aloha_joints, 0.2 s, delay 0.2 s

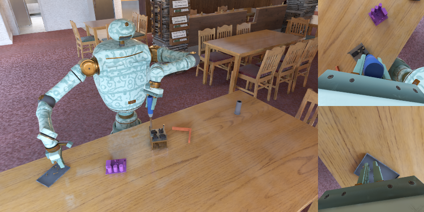R joints 17 63 -12 82 102 -104 -50, 401 -535 53, -2 9 -100, 98 -17 -3, 13. L joints 102 26 -91 114 111 -83 42, 429 2 261, 12 -32 -94, -94 -35 0, 32. Torso joints 320. Base. Camera 1409 -492 930, -74 42 -52, 50 86 -2
[1.778, 0.461, -1.590, 1.985, 1.945, -1.452, 0.741, 0.29, 0.292, 1.103, -0.210, 1.423, 1.778, -1.807, -0.878, 0.12, 0.320, 0.000, 0.000, 0.000]

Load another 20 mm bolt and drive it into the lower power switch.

[1.779, 0.462, -1.589, 1.986, 1.946, -1.452, 0.741, 0.00, 0.257, 1.108, -0.187, 1.414, 1.661, -1.751, -1.115, 0.12, 0.320, 0.000, 0.000, 0.000]
